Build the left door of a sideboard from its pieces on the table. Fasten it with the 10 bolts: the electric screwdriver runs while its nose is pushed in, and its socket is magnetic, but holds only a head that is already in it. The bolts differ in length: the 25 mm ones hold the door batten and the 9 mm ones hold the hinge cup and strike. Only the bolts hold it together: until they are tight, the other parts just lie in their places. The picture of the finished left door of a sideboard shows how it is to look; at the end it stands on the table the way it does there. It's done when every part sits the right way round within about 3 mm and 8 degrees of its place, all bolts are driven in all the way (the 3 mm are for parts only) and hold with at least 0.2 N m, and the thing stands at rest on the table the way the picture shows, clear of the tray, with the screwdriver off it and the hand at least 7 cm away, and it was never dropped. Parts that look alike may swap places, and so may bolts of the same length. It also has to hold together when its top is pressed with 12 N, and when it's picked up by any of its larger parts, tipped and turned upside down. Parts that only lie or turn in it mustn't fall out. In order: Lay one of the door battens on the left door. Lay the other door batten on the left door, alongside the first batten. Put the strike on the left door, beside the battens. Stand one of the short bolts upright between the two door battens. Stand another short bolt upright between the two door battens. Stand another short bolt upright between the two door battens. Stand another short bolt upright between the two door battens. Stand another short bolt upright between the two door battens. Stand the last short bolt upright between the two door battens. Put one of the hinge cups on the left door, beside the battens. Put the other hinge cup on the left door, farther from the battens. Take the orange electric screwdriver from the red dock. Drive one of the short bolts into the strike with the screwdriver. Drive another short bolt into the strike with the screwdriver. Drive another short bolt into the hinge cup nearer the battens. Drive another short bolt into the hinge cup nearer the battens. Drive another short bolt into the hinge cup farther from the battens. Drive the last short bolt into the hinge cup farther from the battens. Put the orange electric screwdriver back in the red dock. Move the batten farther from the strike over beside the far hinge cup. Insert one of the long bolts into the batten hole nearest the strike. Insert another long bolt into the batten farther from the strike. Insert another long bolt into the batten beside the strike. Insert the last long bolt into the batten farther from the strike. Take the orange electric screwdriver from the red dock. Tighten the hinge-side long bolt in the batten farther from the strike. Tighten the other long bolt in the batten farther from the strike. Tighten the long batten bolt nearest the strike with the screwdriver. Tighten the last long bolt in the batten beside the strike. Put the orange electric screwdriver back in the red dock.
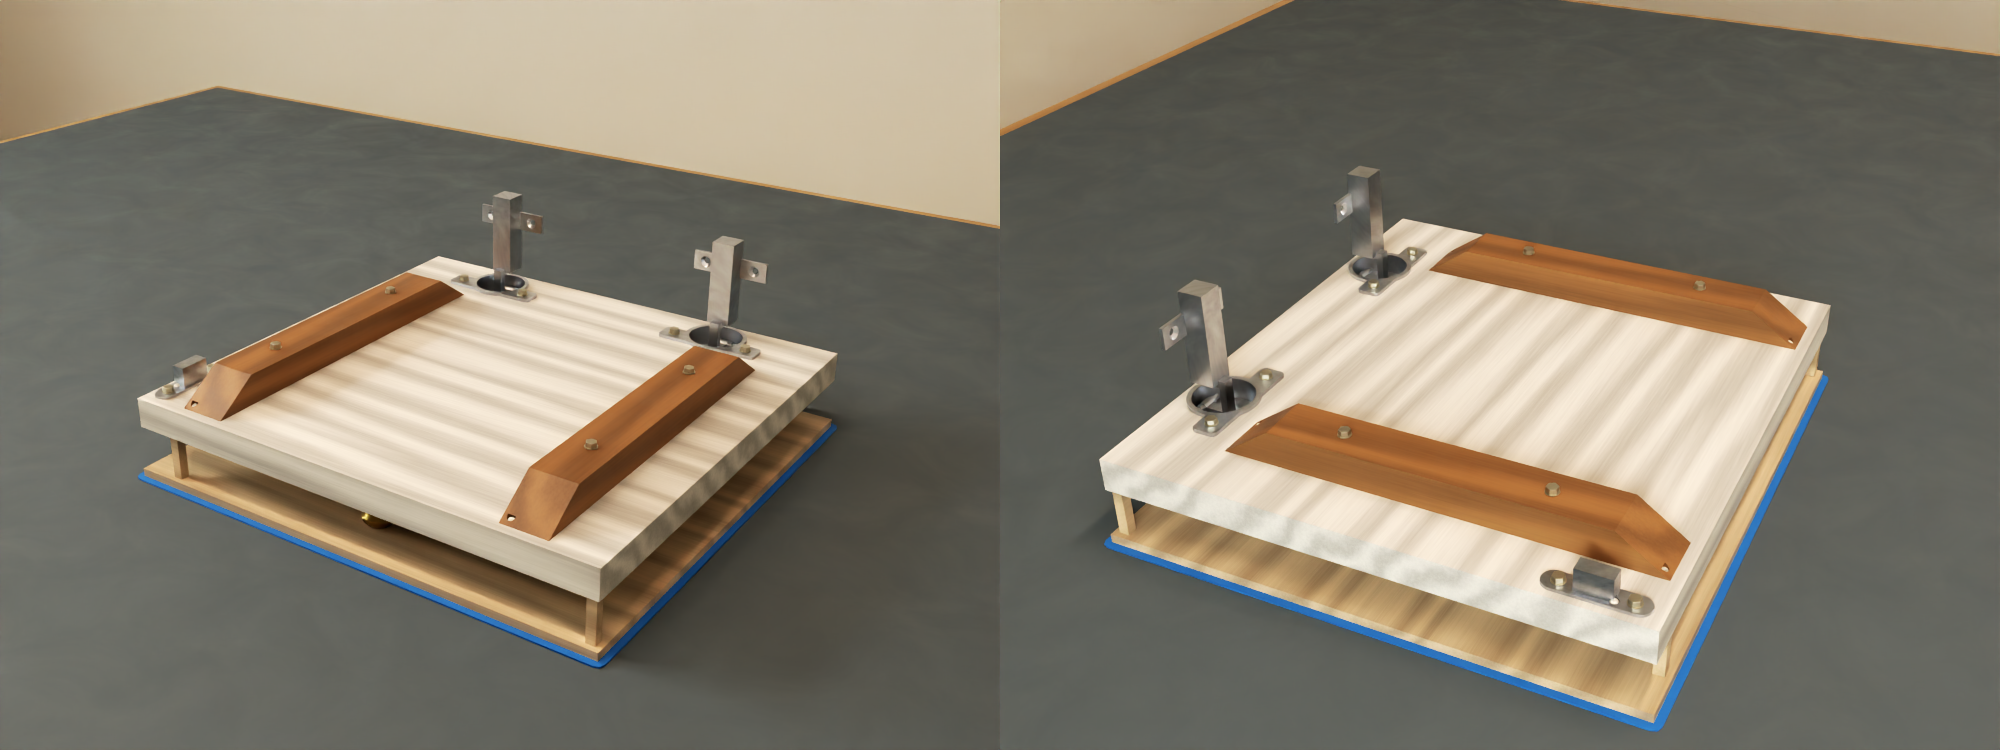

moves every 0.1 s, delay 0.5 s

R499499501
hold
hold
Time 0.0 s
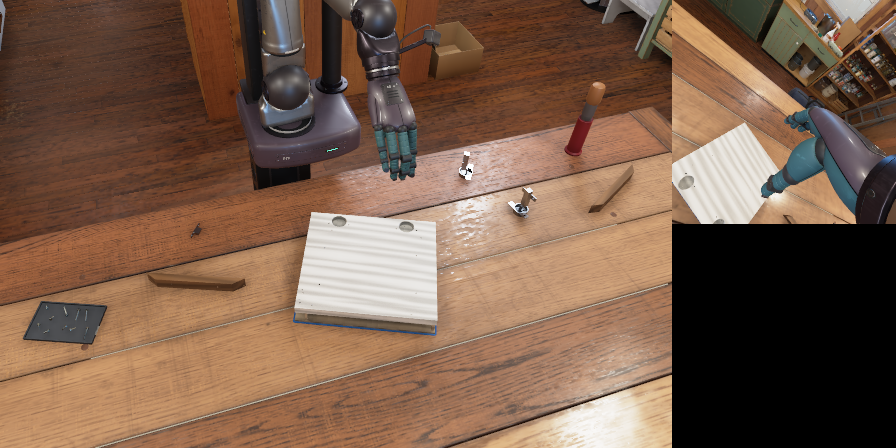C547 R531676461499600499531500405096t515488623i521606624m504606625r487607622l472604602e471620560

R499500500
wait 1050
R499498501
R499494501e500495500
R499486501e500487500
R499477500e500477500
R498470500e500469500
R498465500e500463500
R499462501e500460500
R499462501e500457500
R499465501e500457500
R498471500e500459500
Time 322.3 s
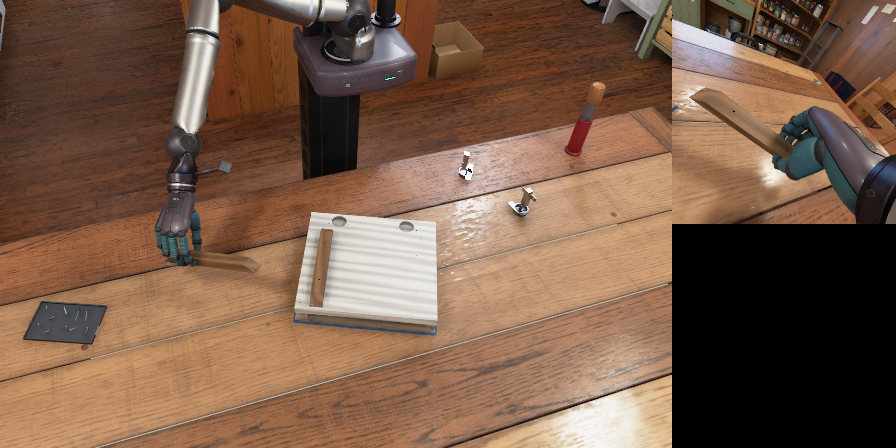C547 R431745457519594473467480408023t515530624i521568625m504567625r487566622l473565609e436650566

R534492513503521493500
R534492514505521494500
R535492514506521495500
R536492514507522496500
R536493514508522497500
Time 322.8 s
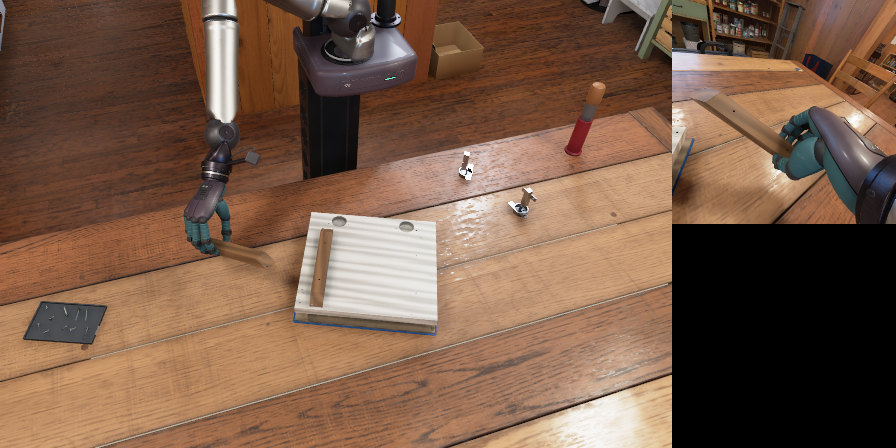C547 R444742461522591465440484421023t515530624i521568625m504567625r487566621l473565609e444637564

R536493514509521498500e561475478
R536494514510520499500
R536495515511520500500
R535496516512520500500
R535497517513519501500
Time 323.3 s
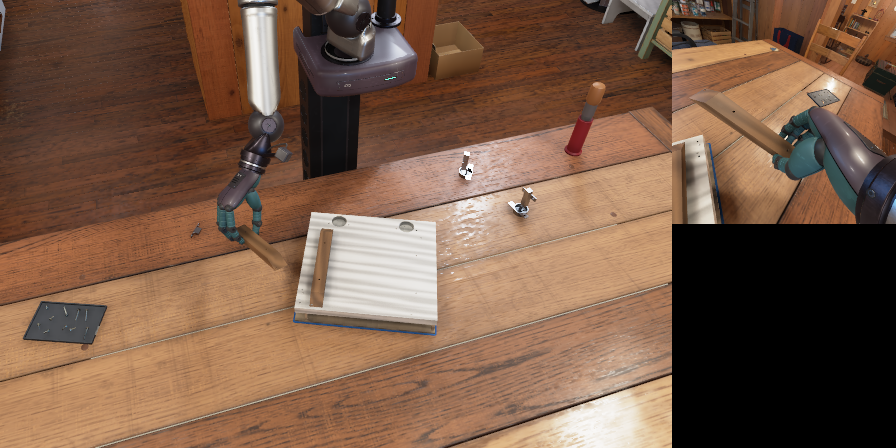C547 R460739467517593467416497447023t515530624i521568626m504567625r487566621l473565609e467622553

R536499518514518502500
R536501519515518503500
R536504521515517503500
R535507524513515504500
R531511524511511503500
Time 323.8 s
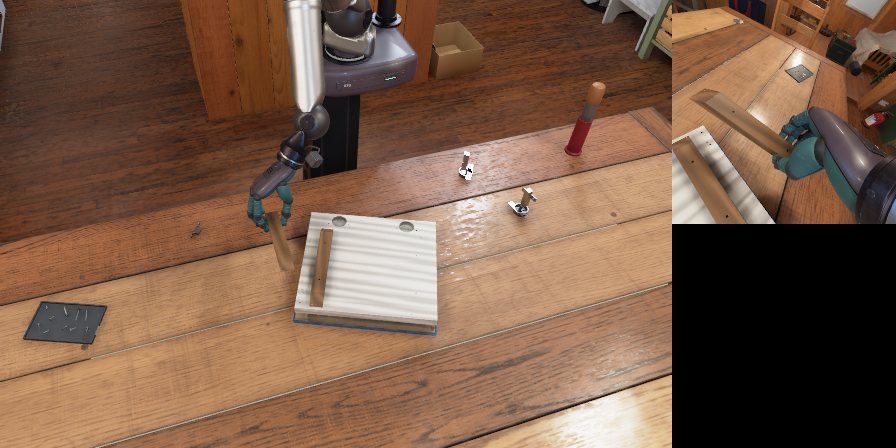C547 R473737474509597477404502472023t515530624i521568626m504567625r487566621l473565609e485616548

R524515521507507502500
R514518516
R507518509
R503517504
R502516501
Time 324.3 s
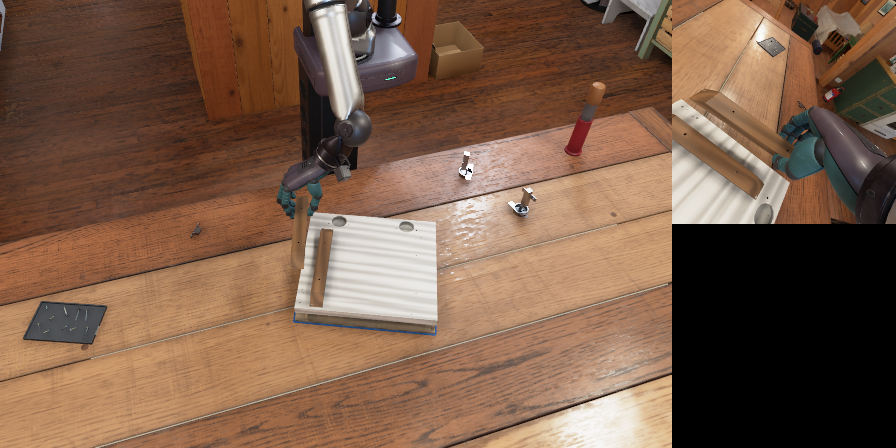C547 R488740485500600496400500498023t515530624i521568626m504567625r487566621l473565609e493619541

R501513501
R500508501
hold
hold
hold
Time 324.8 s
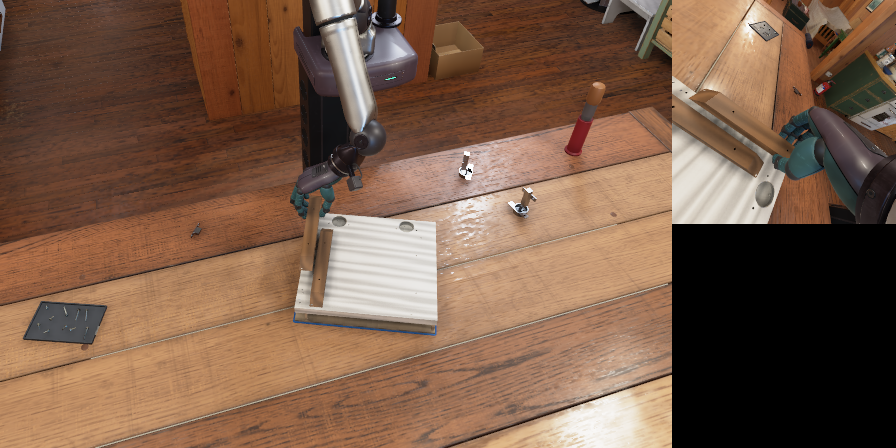C547 R491748488499600498400499499023t515530624i521568626m504567625r487566621l473565609e495624536

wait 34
Ri500489497
hold
hold
hold
Ri499490497
hold
hold
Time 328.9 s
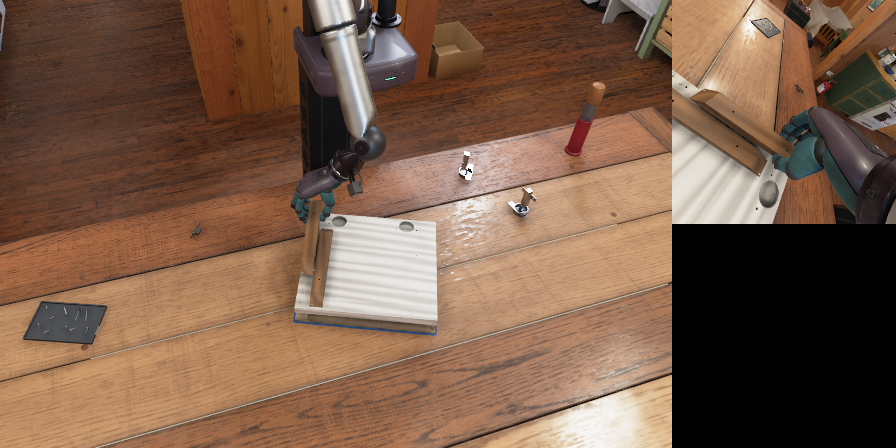C547 R491749488499600498400499499023t515530624i522568626m504567625r487566621l473565609e495625535

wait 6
Rm500493497
hold
Rt501518495m500494498
hold
hold
hold
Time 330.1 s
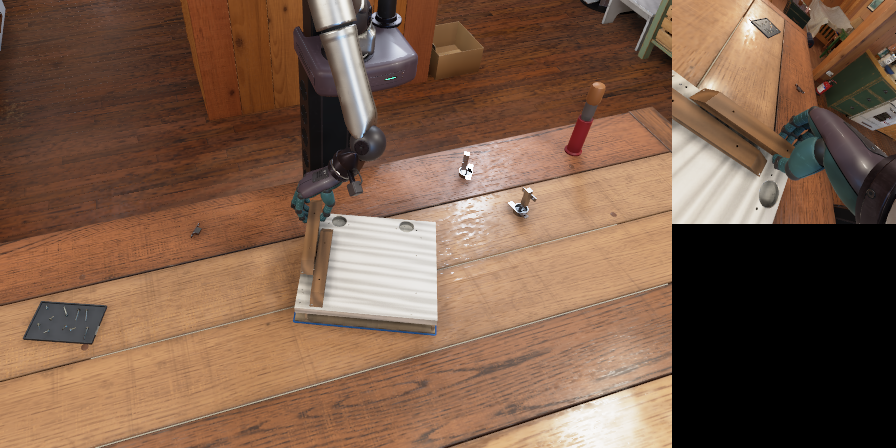C547 R491749488499600498400499499023t515530624i521568625m504567625r487566621l473565609e495625535

hold
Rt500518494
hold
hold
hold
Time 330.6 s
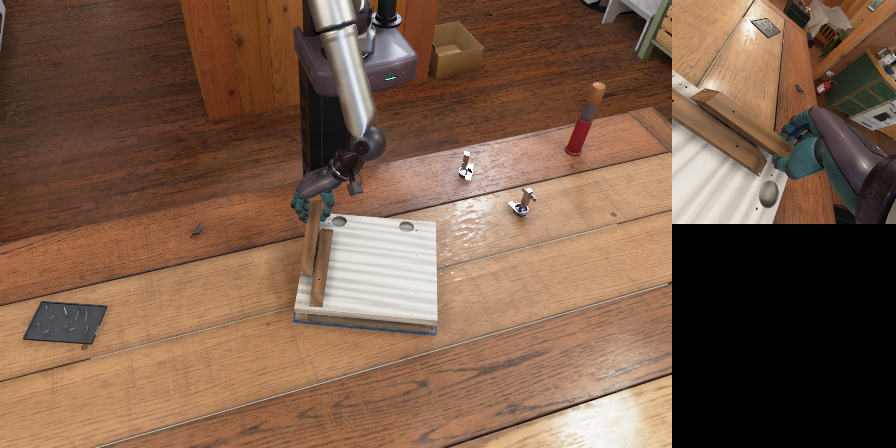C547 R491749488499600498400499499023t515530624i521568625m504567625r487565621l473565609e495625535

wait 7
R500501501499501501500
R500504501498501501500
R500509501498502501500
R499512501
R499512500
hold
hold
hold
hold
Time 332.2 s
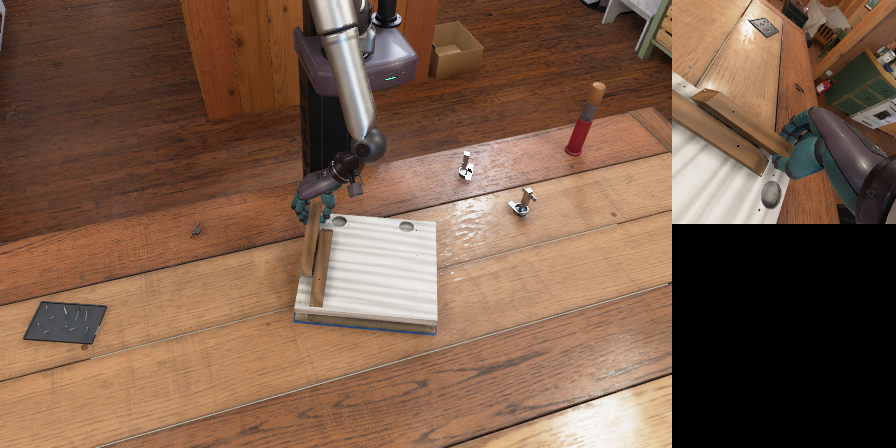C547 R491753488498600496400498501023t515530624i521568625m504567625r487565621l473565609e496627533

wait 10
Rt499518494
hold
hold
hold
hold
hold
